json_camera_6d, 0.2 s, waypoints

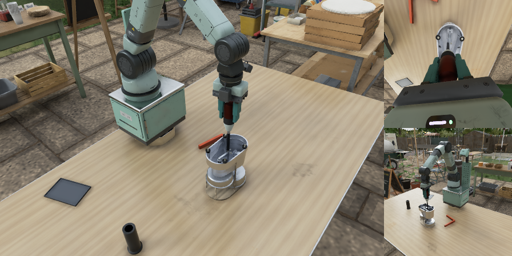R 119 -40 912, 5 78 62, 85 29 -43, 37. Camera 848, -5 -79 -62
{"arm": {"position": [0.119, -0.040, 0.912], "rotation": [0.520, -0.549, 0.655, 0.853, 0.289, -0.435], "gripper": 0.037}}

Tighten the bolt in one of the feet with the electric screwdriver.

{"arm": {"position": [0.117, -0.065, 0.893], "rotation": [0.519, -0.550, 0.654, 0.853, 0.287, -0.436], "gripper": 0.027}}
